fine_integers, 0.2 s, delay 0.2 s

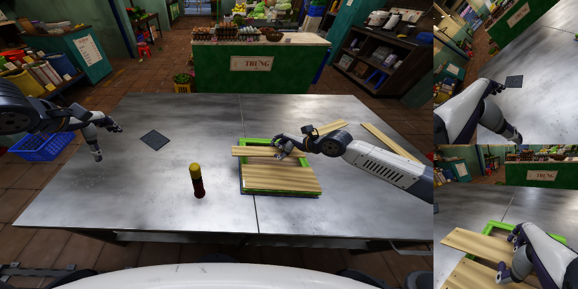R 529 -244 101, -5 61 -79, 100 -2 -8, 32, tips 15 15 110, 15 79 111, 6 45 63, -11 43 56, -22 42 51. L 429 328 267, 0 0 -100, -100 0 0, 96, tips 15 12 123, 21 -106 124, 4 -106 125, -13 -107 122, -28 -104 102. Base. Head 0 48. Camera 129 -2 589, 67 0 -74, 0 -100 0
52914,-24377,10112,-18620,-17833,-5489,3174,1543,1491,11027,1525,7868,11138,628,4462,6274,-1055,4290,5578,-2177,4180,5080,42902,32822,26709,-22238,22186,58,9600,1505,1199,12309,2110,-10569,12422,400,-10623,12529,-1254,-10689,12155,-2815,-10439,10221,0,0,0,4,8367

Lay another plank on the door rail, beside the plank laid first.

52922,-24241,10163,-18623,-17842,-5468,1659,1576,2654,10751,1679,6750,10824,626,4466,6338,-1029,4281,5581,-2125,4203,5157,42914,32974,26651,-22238,22201,31,9600,1503,1196,12309,2111,-10564,12424,400,-10618,12530,-1256,-10691,12154,-2815,-10435,10223,-79,-4183,-307,0,8371
